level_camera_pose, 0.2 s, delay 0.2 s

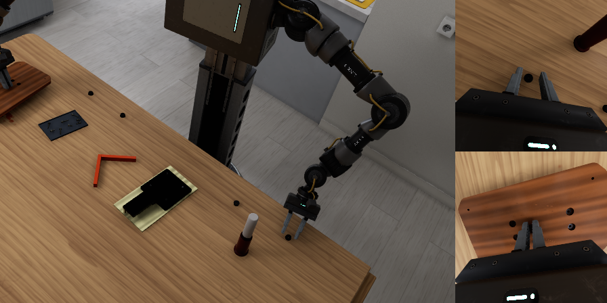R -626 1180 1288, 26 96 -14, -49 0 -87, 8. L 420 1217 784, -24 78 -57, -92 0 39, 35. Base. Camera 1250, 13 73 67, 99 -17 0
R344795572526596486451500413008 L605804446476578443408500539035 B500500500

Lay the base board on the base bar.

R360791556526595485450501413000
